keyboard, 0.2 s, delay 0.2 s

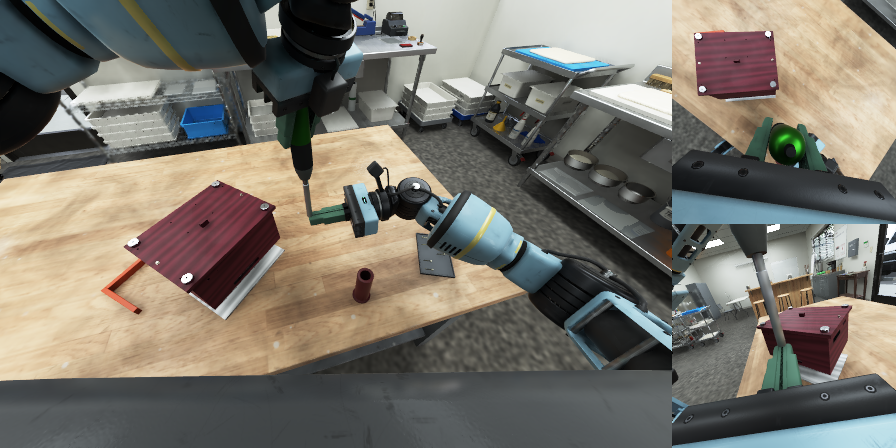R -44 352 312, -98 9 -18, -18 0 98, 1. L -58 167 316, -29 90 32, 73 0 68, 32. Base. Camera 1348, 0 77 64, 100 0 0

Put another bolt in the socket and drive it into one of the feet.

R> w1 z12 L> x32
